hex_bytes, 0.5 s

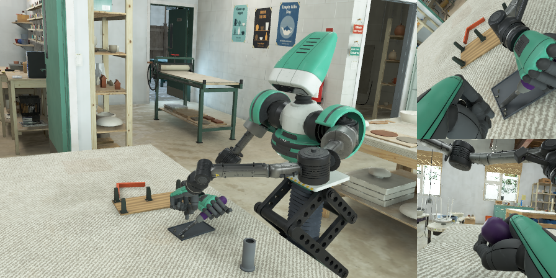R 105 626 1285, 73 57 -37, 9 -61 -78, 0, tips 35 63 103, 19 35 71, 5 36 68, -9 33 63, -22 32 60. L -45 590 1207, 0 100 -1, 61 -1 -79, 0, tips 21 -44 81, 17 -47 124, 6 -43 74, -10 -40 66, -22 -39 60. Base. Camera 686, 1 25 97, 100 -5 0

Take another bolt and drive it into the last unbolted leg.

7FF7E881183D80080EFFF80080080080680080D800800800800800800800800800800800800800800800FFF800800800800800800800800800800800800800800800800800800
